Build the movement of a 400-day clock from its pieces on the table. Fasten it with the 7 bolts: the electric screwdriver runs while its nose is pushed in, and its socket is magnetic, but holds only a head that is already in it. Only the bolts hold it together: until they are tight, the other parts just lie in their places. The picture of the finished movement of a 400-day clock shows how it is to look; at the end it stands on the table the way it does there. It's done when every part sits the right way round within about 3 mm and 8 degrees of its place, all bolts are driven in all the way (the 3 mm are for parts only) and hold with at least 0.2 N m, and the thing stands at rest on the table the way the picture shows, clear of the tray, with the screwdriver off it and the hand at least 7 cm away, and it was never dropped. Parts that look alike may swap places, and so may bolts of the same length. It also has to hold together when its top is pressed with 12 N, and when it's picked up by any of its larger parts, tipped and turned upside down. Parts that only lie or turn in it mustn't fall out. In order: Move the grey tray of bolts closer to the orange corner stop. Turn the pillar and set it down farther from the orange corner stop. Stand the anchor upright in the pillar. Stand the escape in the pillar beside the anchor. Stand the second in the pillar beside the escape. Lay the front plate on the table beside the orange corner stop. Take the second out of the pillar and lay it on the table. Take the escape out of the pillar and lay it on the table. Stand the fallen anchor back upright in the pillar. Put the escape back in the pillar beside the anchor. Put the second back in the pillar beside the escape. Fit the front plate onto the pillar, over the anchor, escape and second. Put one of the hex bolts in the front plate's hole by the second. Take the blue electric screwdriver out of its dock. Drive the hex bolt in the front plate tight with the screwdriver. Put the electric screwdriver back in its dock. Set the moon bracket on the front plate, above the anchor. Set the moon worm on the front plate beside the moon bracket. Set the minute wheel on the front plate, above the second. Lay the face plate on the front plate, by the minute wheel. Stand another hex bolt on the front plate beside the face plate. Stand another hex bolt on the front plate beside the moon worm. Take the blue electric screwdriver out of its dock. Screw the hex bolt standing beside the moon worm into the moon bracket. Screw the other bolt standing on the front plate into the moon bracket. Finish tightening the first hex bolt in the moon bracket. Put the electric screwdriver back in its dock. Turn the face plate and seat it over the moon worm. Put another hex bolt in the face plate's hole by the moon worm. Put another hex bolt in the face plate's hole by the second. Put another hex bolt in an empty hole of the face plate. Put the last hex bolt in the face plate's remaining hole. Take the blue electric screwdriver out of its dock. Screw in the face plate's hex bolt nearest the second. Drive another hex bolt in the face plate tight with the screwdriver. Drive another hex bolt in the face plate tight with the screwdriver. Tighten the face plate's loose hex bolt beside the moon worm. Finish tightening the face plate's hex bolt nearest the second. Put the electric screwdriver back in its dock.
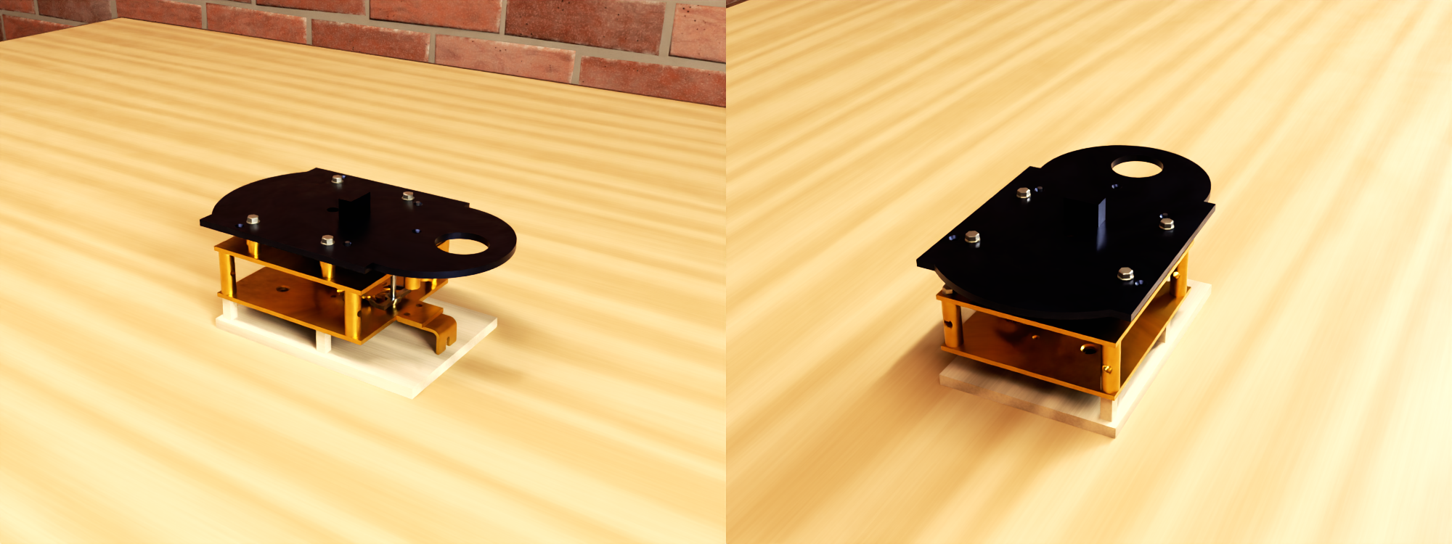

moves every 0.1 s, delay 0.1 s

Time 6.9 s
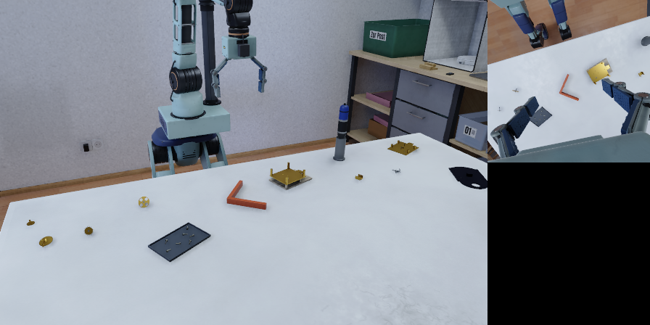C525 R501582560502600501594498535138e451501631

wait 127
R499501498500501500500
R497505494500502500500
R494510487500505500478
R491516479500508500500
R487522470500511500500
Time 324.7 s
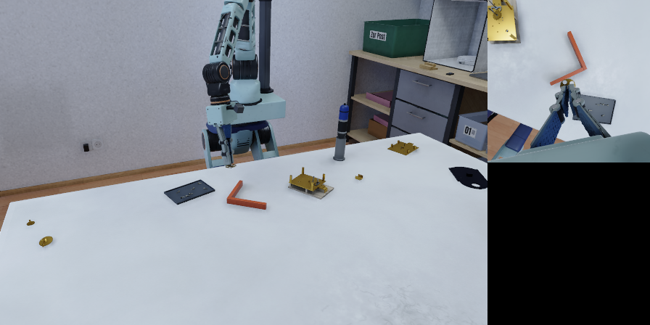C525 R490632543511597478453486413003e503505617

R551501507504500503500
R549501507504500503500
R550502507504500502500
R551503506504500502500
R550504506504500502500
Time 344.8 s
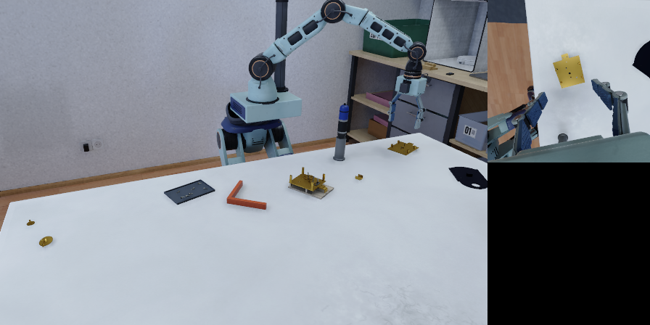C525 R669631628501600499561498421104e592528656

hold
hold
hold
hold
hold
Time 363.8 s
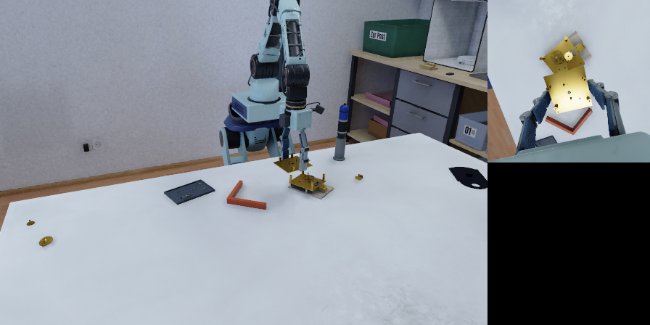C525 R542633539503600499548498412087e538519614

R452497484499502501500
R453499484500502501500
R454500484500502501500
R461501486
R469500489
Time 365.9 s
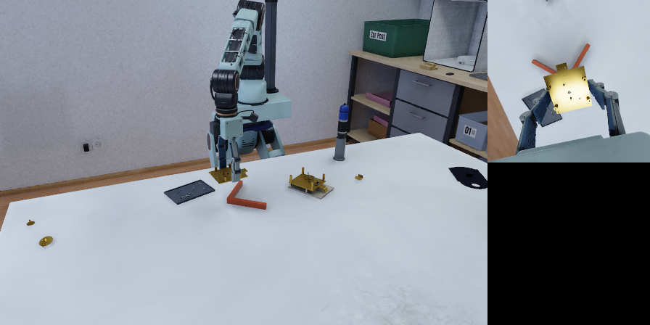C525 R491633521502600498544498410087e509527599

B500478499
B500485499
B500493500
hold
hold
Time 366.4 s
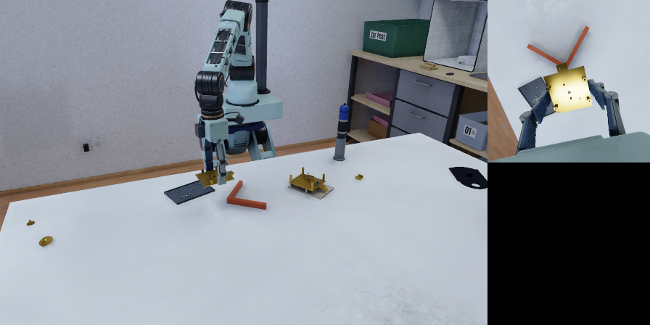C525 R482633517502600498544498410087e499527596

hold
hold
hold
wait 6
R500502500
R500508500
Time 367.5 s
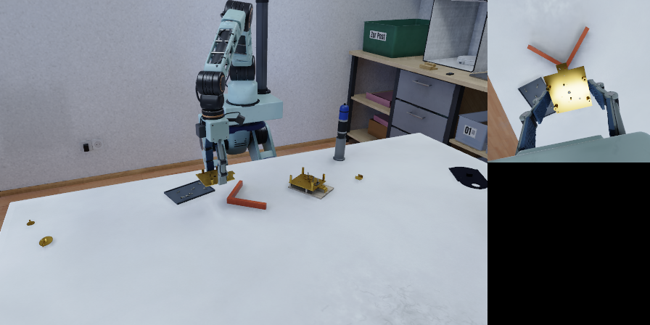C525 R482633517502600498544498410087e499527596

R500515500
R499522500
R499524500
R499520500
R500512500
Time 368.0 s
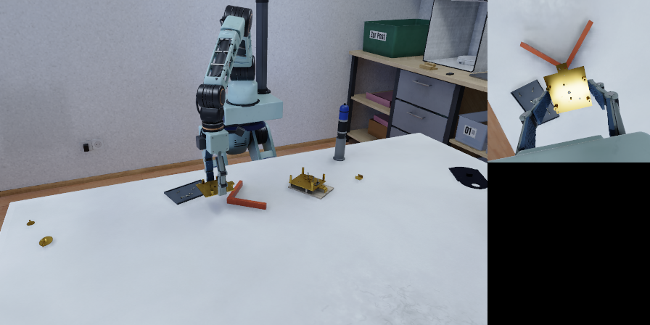C525 R482643517502600499544498410087e498531593

hold
hold
hold
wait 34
R502500501
R505501503
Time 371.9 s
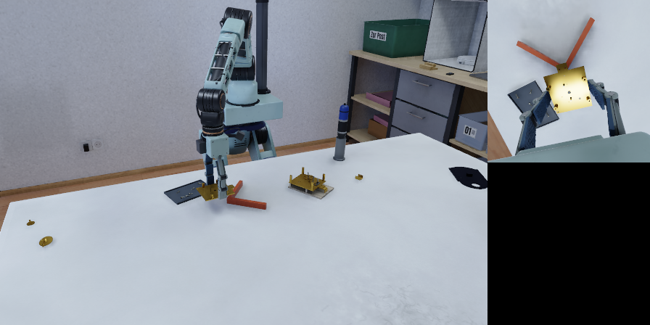C525 R482645517502600498544498410087e498532592

R512503505
R517505508
R521507510
R524509511
R520510509
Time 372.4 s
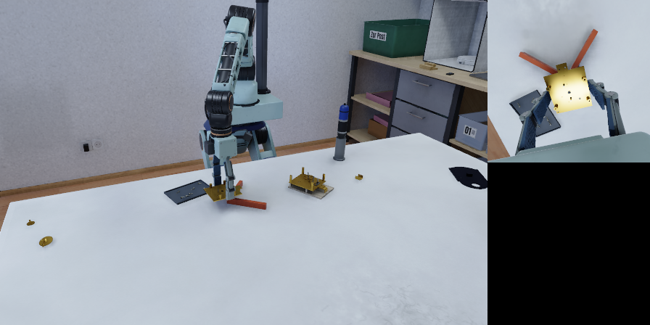C525 R488647520501600498544498410087e502530593

R515510507
R508507504
R504505502
hold
hold
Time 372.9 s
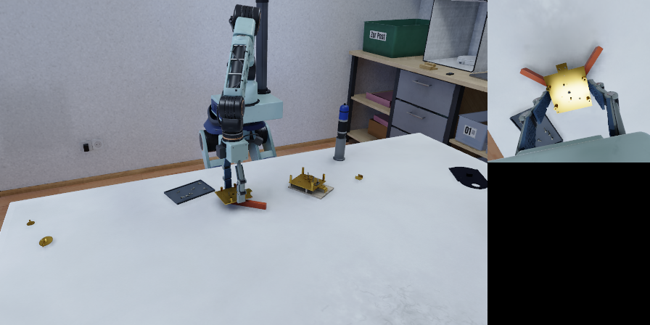C525 R496653524501600498544498410087e506530593

hold
R500500500
hold
hold
R500501500
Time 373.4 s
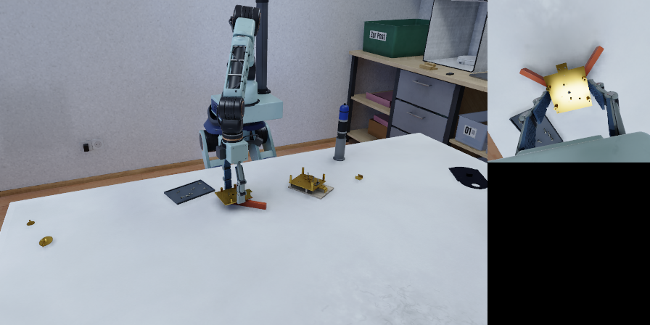C525 R496653524502600498544498410087e506530593

R500504500
R500505500e500506500
R500503500
R500499500
hold
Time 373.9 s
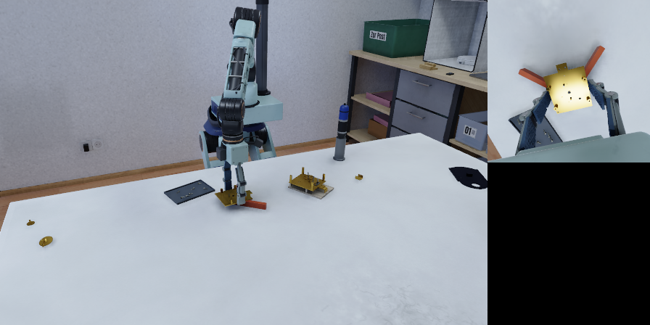C525 R496654524501600499544498410087e506532593

hold
hold
hold
R500500500500500500514
R500500500500500500504
hold
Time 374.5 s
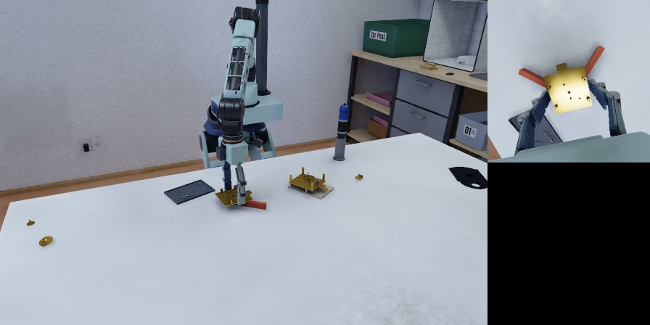C525 R496654524502600498544498410092e506532593

hold
hold
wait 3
R500500500500500500512
hold
hold
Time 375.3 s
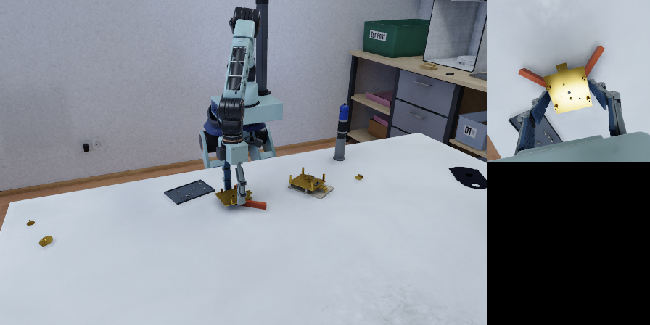C525 R496654524502600498544498410095e506532593

hold
hold
R500498500
R500495500
R500491500
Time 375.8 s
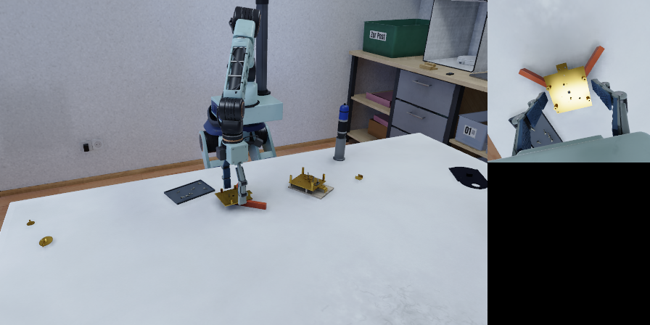C525 R496653524502600498544498410103e506531593

R500489500
R500487500
R500487500
R500490500
R500494500
